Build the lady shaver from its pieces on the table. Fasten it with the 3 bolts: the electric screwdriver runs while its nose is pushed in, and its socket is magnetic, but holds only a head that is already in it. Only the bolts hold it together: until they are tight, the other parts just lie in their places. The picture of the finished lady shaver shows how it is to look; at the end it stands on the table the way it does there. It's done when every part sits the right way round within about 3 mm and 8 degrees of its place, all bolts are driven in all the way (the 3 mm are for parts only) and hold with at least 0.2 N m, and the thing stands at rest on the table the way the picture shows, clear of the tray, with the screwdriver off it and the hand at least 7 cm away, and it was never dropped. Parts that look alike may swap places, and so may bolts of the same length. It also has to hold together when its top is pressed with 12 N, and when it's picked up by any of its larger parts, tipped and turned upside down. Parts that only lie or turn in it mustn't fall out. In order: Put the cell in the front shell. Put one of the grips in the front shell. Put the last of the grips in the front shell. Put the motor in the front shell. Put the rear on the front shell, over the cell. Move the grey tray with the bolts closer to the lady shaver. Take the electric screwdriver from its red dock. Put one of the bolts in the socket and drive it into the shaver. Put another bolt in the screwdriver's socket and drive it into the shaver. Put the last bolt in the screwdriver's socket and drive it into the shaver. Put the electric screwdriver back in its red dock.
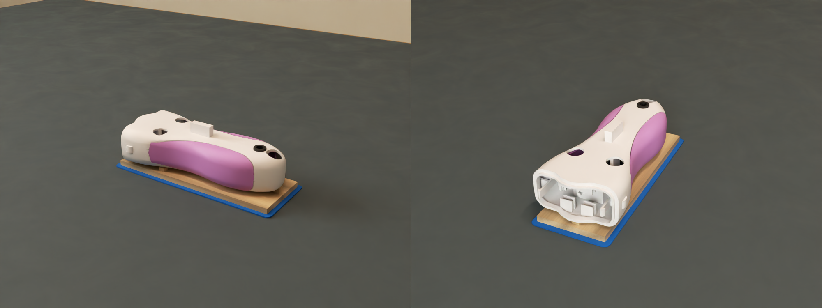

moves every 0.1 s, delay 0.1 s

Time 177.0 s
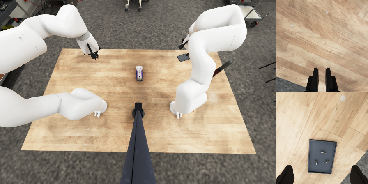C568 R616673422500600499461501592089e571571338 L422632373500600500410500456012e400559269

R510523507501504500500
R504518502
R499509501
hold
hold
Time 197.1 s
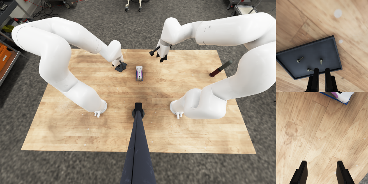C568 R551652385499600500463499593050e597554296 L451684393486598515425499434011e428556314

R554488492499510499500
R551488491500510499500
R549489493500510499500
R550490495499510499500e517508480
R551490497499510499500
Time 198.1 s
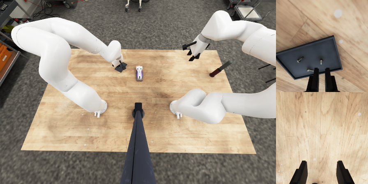C568 R607640379499600500502500600050e615562274 L451684393486598516425500434011e427556314

R551492495500510499500
R551493495500511500500
R549494495499511500500
R549492496500510499500
R547491496500510499500e499498506
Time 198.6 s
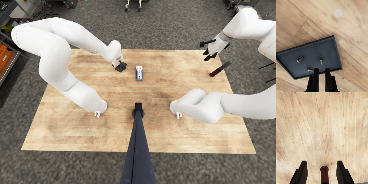C568 R635636377500600500521500598050e613561273 L451684393486598516425500434011e427556314

R550491495500511500500
R551492494500510500500
R553493493500510499500
R550496494500510499500e504499515
R546498496500510500500
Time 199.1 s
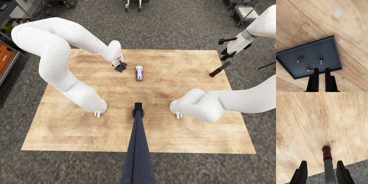C568 R663632373500600500540500592050e614560279 L451684393486598516425500434011e427556314

R544501496500509500500
R534505498500507499500
R525511498500505499500
R515514498
R506514498
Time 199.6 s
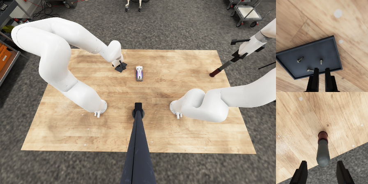C568 R680636371499600499551501586050e620563284 L451684393486598516425500434011e427556314

R500510500
hold
hold
hold
hold
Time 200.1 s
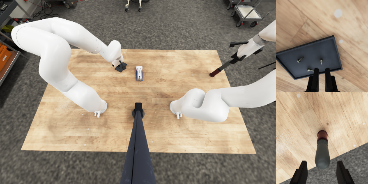C568 R680639371500600500551500586050e621563284 L451684393486598516425500434011e427556314

hold
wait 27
R501507500
R503518499
R502523498
R501521500
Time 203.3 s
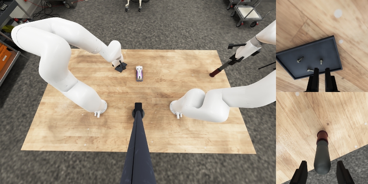C568 R681645370499600499551501586050e623565283 L451684393486598516425500434011e427556314

R500517501
R500517499
R502516498
R500514500
R500508500
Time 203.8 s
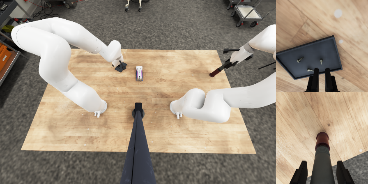C568 R681654370500600499551501586050e626567283 L451684393486598516425500434011e427556314

R500503500
hold
R499500500500501500470
hold
R500500500
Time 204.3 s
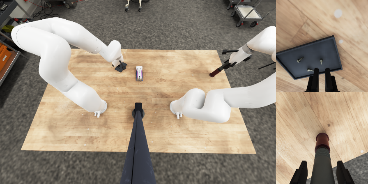C568 R681655370500600500551500586050e626567283 L451684393486598516425500434011e427556314

hold
hold
hold
hold
hold
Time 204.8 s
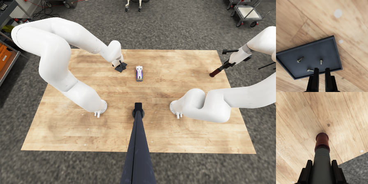C568 R681655370500600500552500586032e626567283 L451684393486598516425500434011e427556314

hold
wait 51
R500496499 L500503501
R499490499 L499507502
R500480500 L498509502
R502471502 L499508502
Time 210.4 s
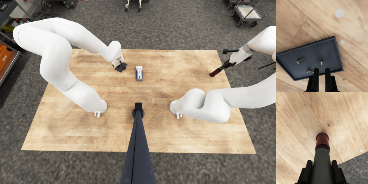C568 R681653370500600500551501586032e625566283 L451686393486598516425500434011e429557316

R504463502 L500507501
R502458501 L499507500
R498458501 L499506500
R494461502500500501500e488492504 L500502501500500500490
R481468503500499503500
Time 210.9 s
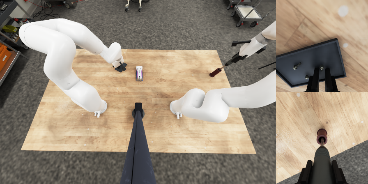C568 R681633371500600500551500586032e620563284 L451689394486598516425500434010e430558318

R467473503501499504500
R456482503501499505500
R450489503501500506500
R449493503501500507500
R449493503501499507500
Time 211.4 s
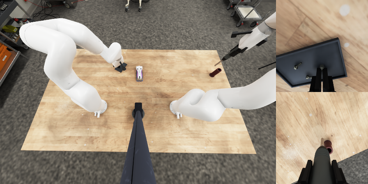C568 R660622372491600502551503586032e611559278 L451689394486598516425500434002e430558318

R448495503501499507500
R448498505501499507500e504505484
R449501505501500507500
R447502505502500507500
R446502504502499507500
